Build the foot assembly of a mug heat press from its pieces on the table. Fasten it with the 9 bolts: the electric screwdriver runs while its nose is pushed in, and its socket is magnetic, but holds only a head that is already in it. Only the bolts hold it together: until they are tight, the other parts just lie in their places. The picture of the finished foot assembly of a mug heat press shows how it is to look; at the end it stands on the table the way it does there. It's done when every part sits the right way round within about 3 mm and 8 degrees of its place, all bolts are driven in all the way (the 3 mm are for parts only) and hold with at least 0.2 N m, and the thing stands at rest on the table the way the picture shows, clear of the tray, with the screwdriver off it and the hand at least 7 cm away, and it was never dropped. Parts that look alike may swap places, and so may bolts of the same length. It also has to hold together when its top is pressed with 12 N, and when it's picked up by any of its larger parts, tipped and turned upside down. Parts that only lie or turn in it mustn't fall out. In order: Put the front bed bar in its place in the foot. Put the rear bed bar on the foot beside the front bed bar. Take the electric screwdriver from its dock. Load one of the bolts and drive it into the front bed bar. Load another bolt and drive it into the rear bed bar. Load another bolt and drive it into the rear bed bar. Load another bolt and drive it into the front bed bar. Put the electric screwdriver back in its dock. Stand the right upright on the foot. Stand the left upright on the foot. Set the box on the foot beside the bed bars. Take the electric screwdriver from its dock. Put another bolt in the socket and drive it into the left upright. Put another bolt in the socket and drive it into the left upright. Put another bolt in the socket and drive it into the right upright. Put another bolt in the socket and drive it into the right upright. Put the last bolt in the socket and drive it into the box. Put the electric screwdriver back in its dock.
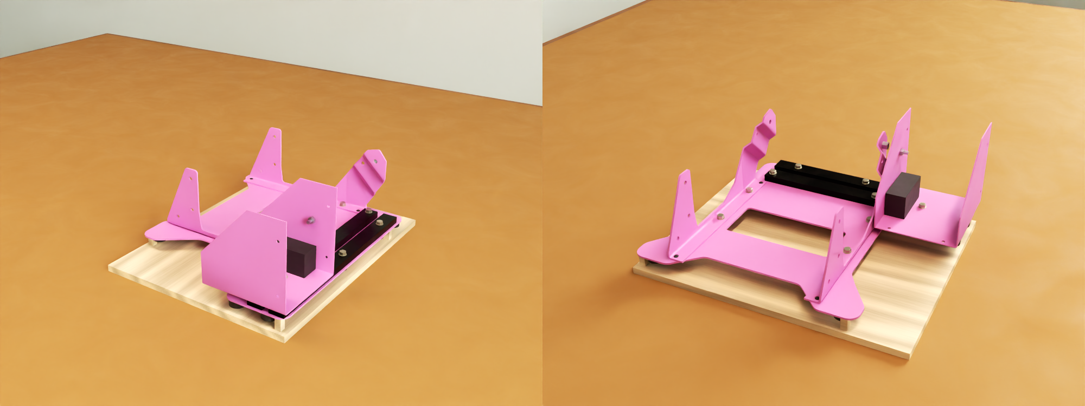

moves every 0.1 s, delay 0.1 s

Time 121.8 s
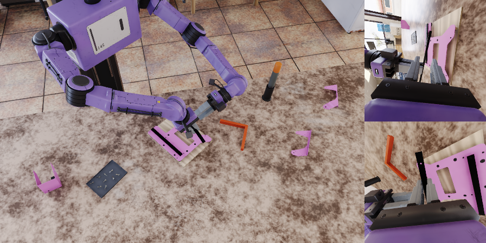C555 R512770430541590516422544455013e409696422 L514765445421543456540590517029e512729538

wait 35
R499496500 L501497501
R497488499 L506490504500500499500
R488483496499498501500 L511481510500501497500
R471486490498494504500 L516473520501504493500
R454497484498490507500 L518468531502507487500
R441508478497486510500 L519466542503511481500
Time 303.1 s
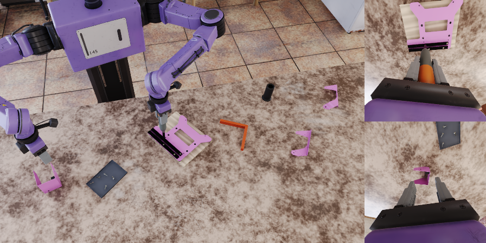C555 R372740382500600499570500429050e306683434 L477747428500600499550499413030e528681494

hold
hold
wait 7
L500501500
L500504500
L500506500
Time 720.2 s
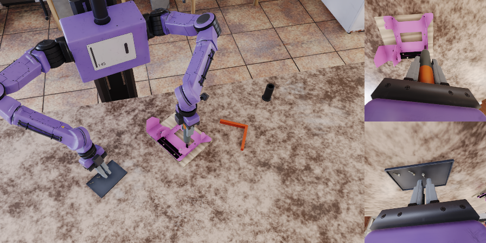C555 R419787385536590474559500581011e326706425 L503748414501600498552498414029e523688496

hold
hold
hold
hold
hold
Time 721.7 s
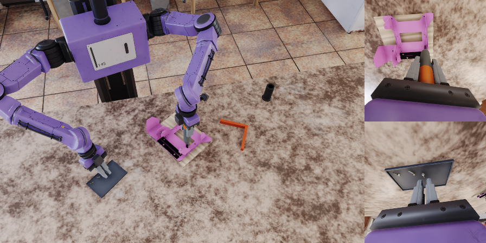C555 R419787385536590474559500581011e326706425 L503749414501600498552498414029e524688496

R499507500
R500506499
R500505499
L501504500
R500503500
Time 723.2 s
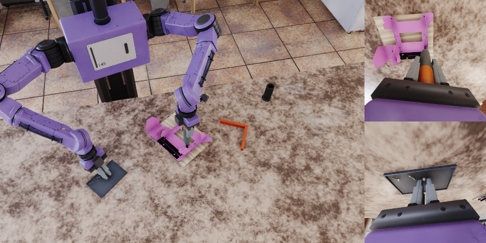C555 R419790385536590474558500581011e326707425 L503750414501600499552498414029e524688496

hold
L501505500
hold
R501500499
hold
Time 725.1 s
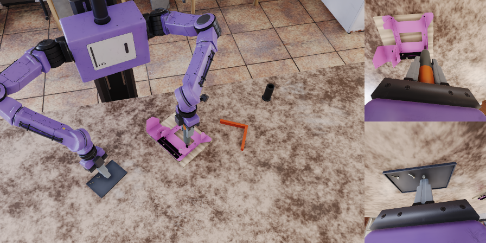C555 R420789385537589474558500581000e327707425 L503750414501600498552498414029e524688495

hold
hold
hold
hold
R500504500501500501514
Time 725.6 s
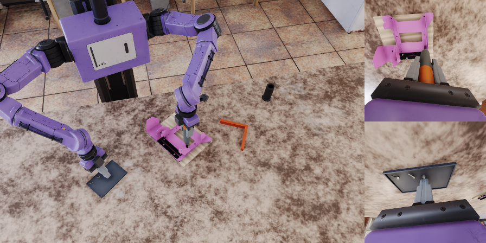C555 R420789385537589474558500581000e327707425 L503750414501600498552498414029e524688496

R500504500501500501508
hold
L501505500
R500501499500500500494
hold
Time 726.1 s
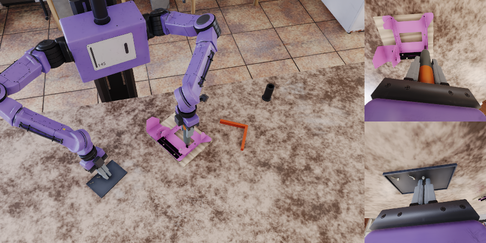C555 R419790385536590474558500581002e327707425 L503750414501600498552498414029e524688495

R500501499
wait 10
L501505500501499500500
L501503500501497500500
L501501500501495500500
L501499500501494500500
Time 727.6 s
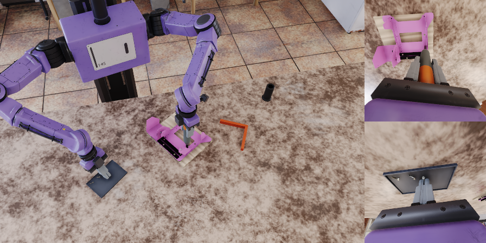C555 R419790385536590474558500581002e327707425 L503750414501600499553498415029e524688496

L501499501501495500500
L500498501
L500498501
L500497500
L500496500
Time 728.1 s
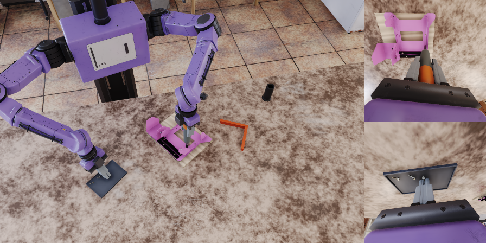C555 R419790385536590474558500581002e327707425 L503749414501600498557498418029e524688496

L500495500
L500494501
hold
hold
hold
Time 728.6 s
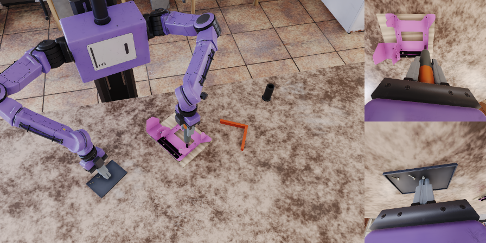C555 R419790385536590474558500581002e327707425 L503748414501600500557499418029e523687496

hold
hold
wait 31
R500498501 L499496500
R501489501501501500500 L500486500
R503479505504504499500 L500474501
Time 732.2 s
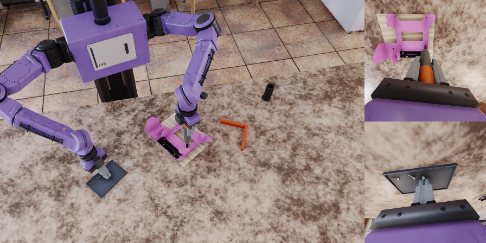C555 R419790385536590475558500581002e327707425 L503747414501600500557499418029e523687496

R508472514510512498500 L500458501
R512471525517520497500 L500447503499502500500
R516477534524527496500 L500439507500509500500
R517483537528530496500 L498440512500518500500
R518488538530531496500 L489451519500528500500
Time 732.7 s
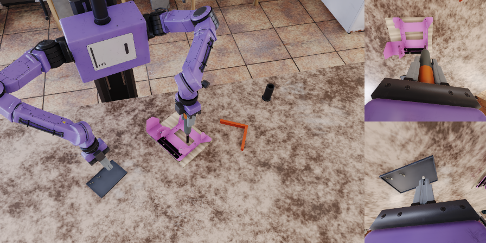C555 R423781392535592484574484565002e327704425 L503730415501600499553499415029e520681497

R518491537531531496500 L479466522500536500500
R519493535532531497500 L468485518500542500500
R521495532532530497500 L461499510500544500500
R524498529533529498500 L458509501500544500500
R526501526533529499500 L457514497500544500500
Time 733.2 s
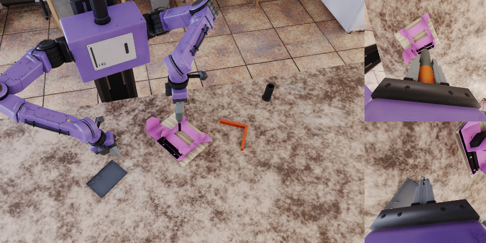C555 R432777407538592512591461511002e333706422 L492721422501600499499499400029e518674501

R528503524535528500500 L458515496500544500500
R529506522535527501500 L458515495500544500500
R531508518536526501500 L457514495500544500500
R532509514536524501500 L456515494500543500500
R533511509535522502500 L455516495500541501500
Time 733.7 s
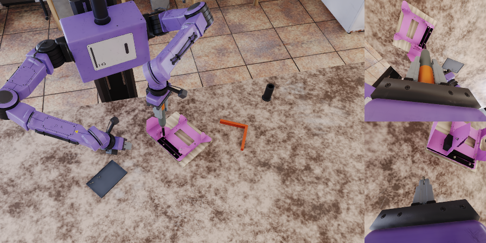C555 R444780415546580539586470460002e341713419 L475727419501600499442500419029e513675494

R532512506532520502500 L457519497500537501500
R531512503528517502500 L463522498500532501500
R528512502524514502500 L471525499500525500500
R525511501520511501500 L482526499500515500500
R520510501515508501500 L491522500
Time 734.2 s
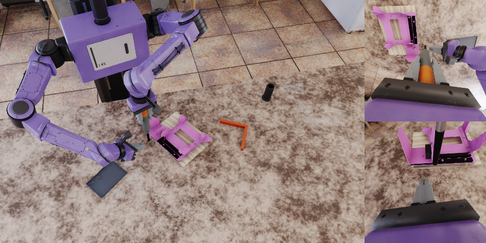C555 R454784417554564555576492435002e350722417 L462735418500600499414500448029e509678489

R513507500 L497514500
R507504500504502500500 L499506501
R502500500
hold
hold
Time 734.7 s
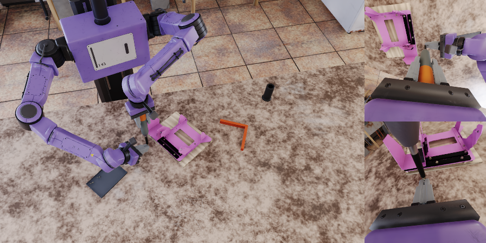C555 R459786417556558559572500431002e355727417 L460740418500600499413500451029e508681487

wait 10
L500499501
L501501501
L501502502
L502503503
L502502503
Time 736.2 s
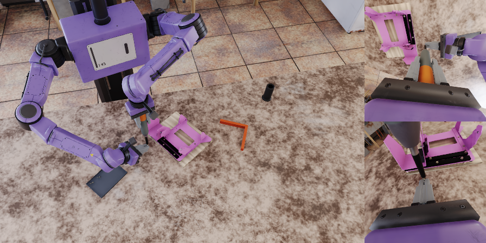C555 R459786417556558559572500431002e355726417 L460741418500600499413500451029e509681487

L502502502
L501502501
L501503500
L500503500
L500498500
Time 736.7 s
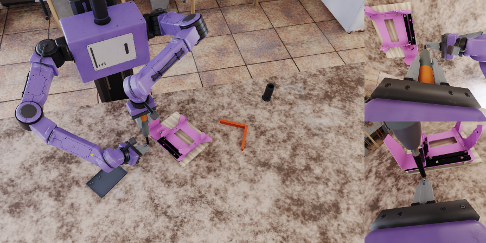C555 R459786417556559558572500431002e355727417 L461742419500600499413500451029e510681487

hold
hold
hold
hold
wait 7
L499500500
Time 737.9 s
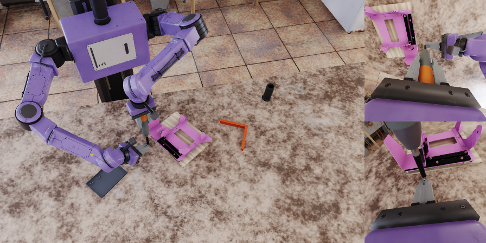C555 R459786417556558558572500431002e355726417 L461742419500600499413500451029e509681487

L497500499
L497501499
L497502499
hold
L499501500
L499500500
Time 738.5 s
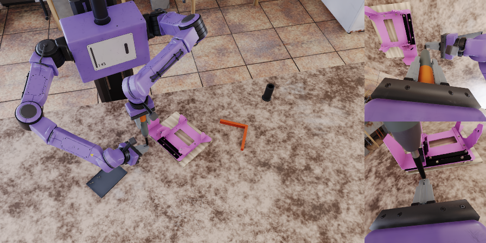C555 R459786417556559558572500431002e355727417 L460742418501600500413500451029e509681486

hold
hold
L500501501499498500500
L501501501499480500500
L501500501499458500500
L501500501500440500500
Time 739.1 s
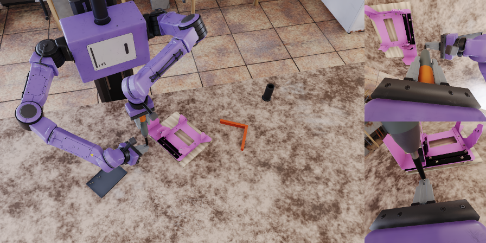C555 R459786417556559558572500431002e355726417 L460742418501600499415500448029e509681486

L500500501500431500500
R499499500 L499499501500428500500
L499499501500427500500
L500500501500427500500
L499500501500430500500
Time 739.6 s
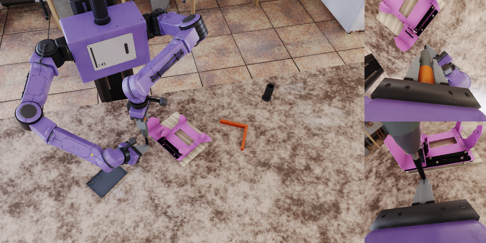C555 R459786417556558559572500431000e355726417 L460742419500600499497499400029e509682487

L499500501500447500500
L500500501500469500500
hold
hold
L500500500
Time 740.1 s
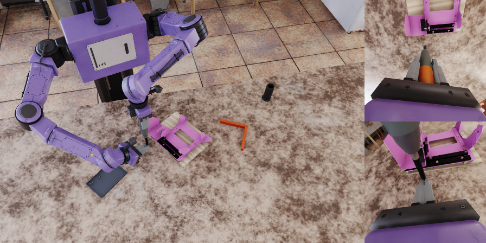C555 R459786417556559558572500431001e355726417 L460742419500600499551499414029e510682487

hold
Le501505498
hold
hold
hold
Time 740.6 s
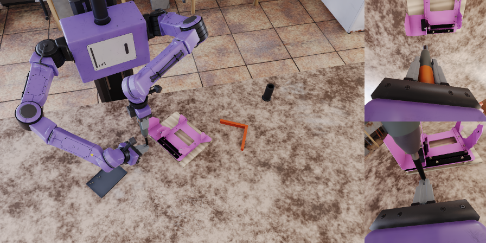C555 R459786417556559558572500431002e355727417 L460742419501600499551499414029e510683486

hold
R500499500500500500514
hold
hold
hold
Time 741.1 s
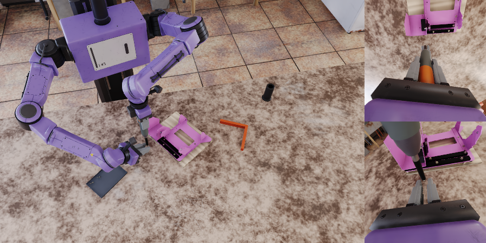C555 R459785417556559558572500431016e355726417 L460743419500600499551499414029e510684486

hold
hold
hold
hold
hold
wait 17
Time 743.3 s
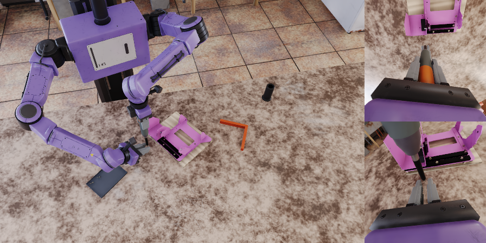C555 R459786417556559558572500431016e355726417 L460743419500600499551499414029e510684486

hold
hold
hold
hold
hold
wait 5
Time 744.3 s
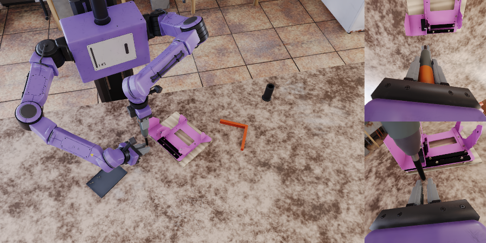C555 R459786417556559558572500431016e355726417 L460743419500600499551499414029e510684486

hold
hold
hold
hold
hold
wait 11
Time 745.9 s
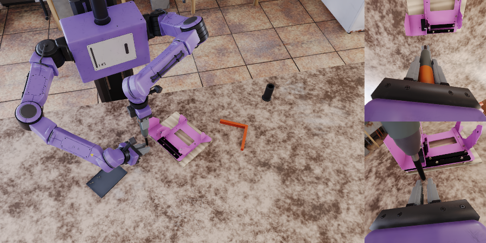C555 R459786417556559558572500431016e355726417 L460743419500600499551499414029e510684486

hold
hold
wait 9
R499499500
R494494494
R486489487499501503493 L500497500
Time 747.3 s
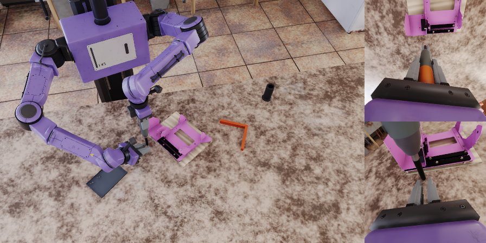C555 R458785417556559558572500431016e355726417 L460743419500600499551499414029e510684486

R474487478495505511500 L502489500
R463488472490509520500 L507480499
R456491469485512528500 L519473496
R453494469482514533500 L532471494500499499500
R454497470481516536500 L546473496
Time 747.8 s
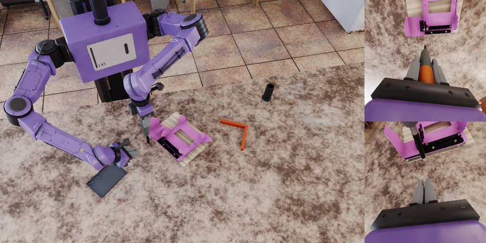C555 R445781406544578544563508423007e348714417 L464736418500600499551499414029e510681488

R455499470481517538500 L553477502500499498500
R455499471481517538500 L552484517
R454497472481516539500 L546491534
R453496472480516539500 L537498548500500500500
R452495472480516538500 L529503556
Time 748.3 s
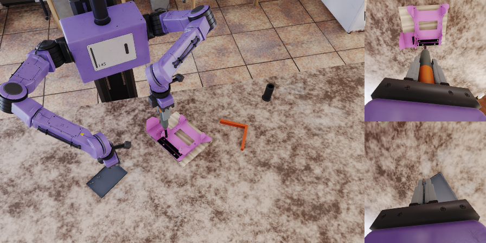C555 R427781395505599516538513408007e352697419 L483730425502600499552498415029e521678500

R452495472481515536500 L523510555500501501500
R453497472482514534500 L518516548501501501500
R457503475485512529500 L512524535501501501500
R464510480488510523500 L507530522501500501500
R475517487492506515500 L503530510
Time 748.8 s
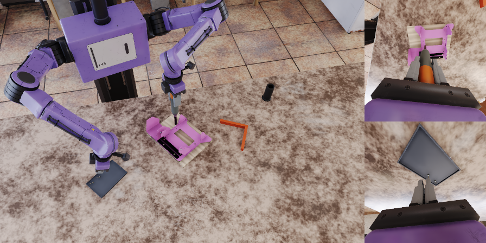C555 R411781386466594498518504402007e362690421 L491736441501600499552498414029e531681514

R486520493 L501525504
R494516497498501504500 L499516501
R498509500
hold
hold
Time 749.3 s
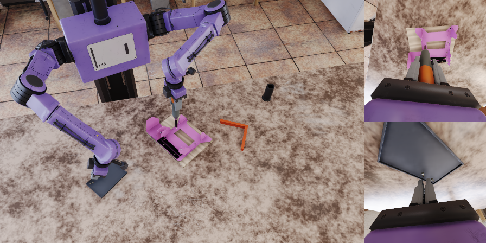C555 R406787383456590495513500401007e367692420 L491744443501600499552499414029e534685515

hold
hold
hold
hold
hold
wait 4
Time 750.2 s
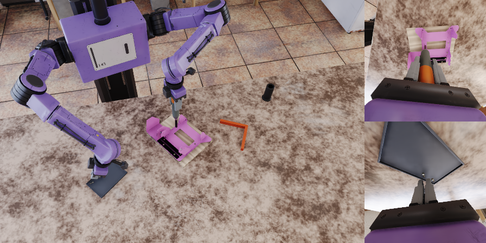C555 R406787384456590494513500401007e367692420 L491744443500600499552499414029e534685515

hold
hold
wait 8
L500500501
L500502504
L500504506
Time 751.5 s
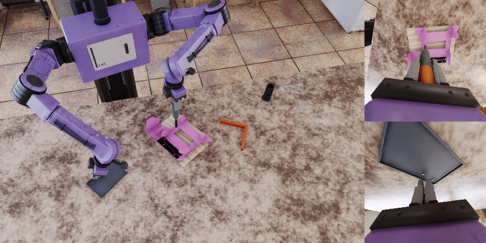C555 R406787384456590494513500401007e367692420 L491744443500600499552499414029e534685515

L500505505
L500504503
L500503501
L500502500
L500501500
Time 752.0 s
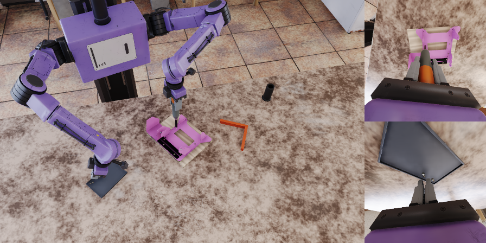C555 R406787384456590494513500401007e367692420 L491746444500600499552499414029e535686516

hold
L499500501
L499501501
hold
L500501500
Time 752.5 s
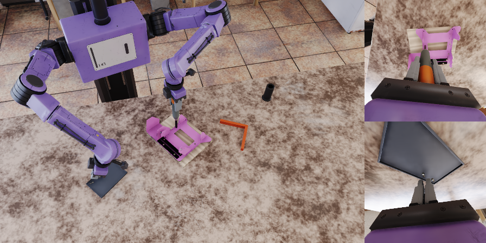C555 R406787384456590494513500401007e367692420 L491747444501600499552499414029e535687516

L500501500
L500501500
L500501500
L500501501
hold
hold
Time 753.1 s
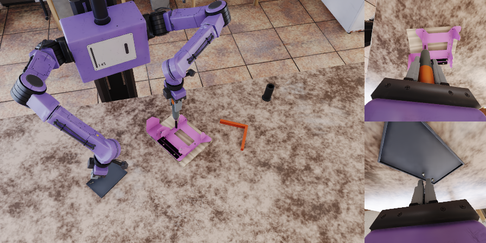C555 R406787384456590494513500401007e367692420 L491748444500600498552498414029e535687516

hold
hold
hold
Le498496499
hold
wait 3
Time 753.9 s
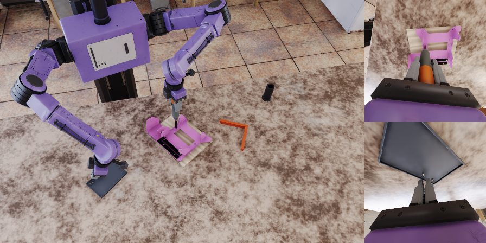C555 R406787384456590494513500401007e367692420 L491748444500600498552498414029e535686516

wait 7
L500502500
L500503500
L500504500
hold
hold
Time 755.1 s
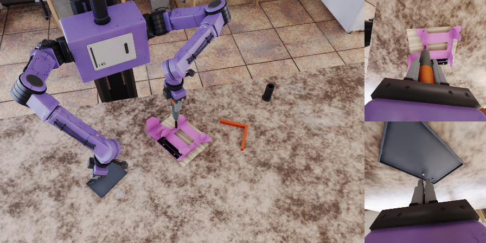C555 R406787384456590494513500401007e367692420 L491748444501600498552498414029e535686516

L500504500
hold
hold
L501504500
hold
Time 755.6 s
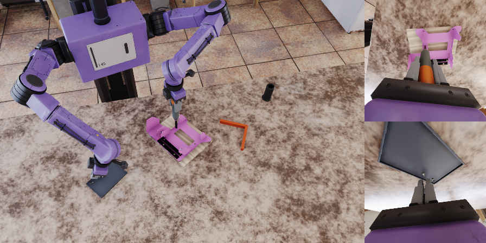C555 R406787384456590494513500401007e367692420 L491748444501600498552498414029e535686516

hold
hold
hold
hold
hold
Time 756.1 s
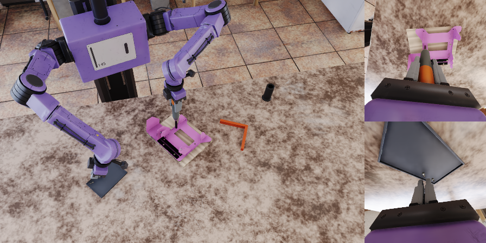C555 R406787384456590494513500401007e367692420 L491749444500600499552499414029e535686516

hold
hold
L500504500
hold
hold
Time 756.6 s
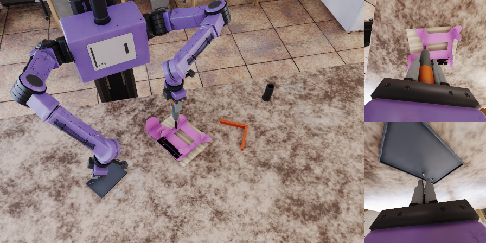C555 R406787384456590494513500401007e367692420 L491749444500600499552498414029e535686516

hold
L500504500
R501502499
R501505499
R501507499 L501504500
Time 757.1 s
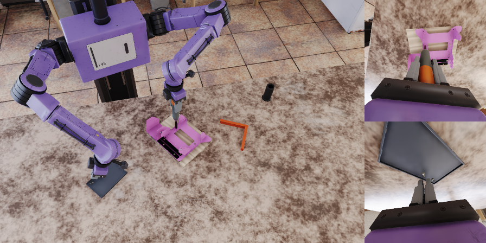C555 R406787384456590494513500401007e367693420 L491749444501600498552498414029e535686516

R501508499
R501507499 L501505500
R501506499
R501505500
R501504500
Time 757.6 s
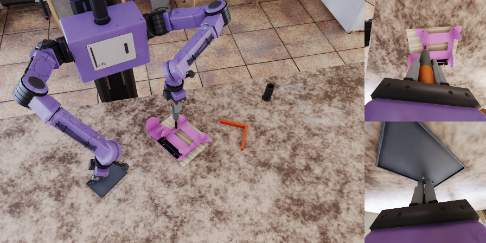C555 R406790383456590494513500401007e368694420 L491750444500600499552499414029e535687516

R501503500
R501503500
L500504500
R500500500
hold
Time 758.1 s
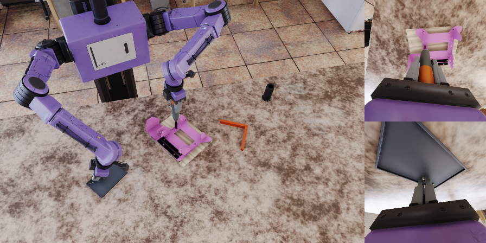C555 R406790383456590494513500401007e369695420 L491750444501600498552498414029e535687516

hold
hold
hold
hold
hold
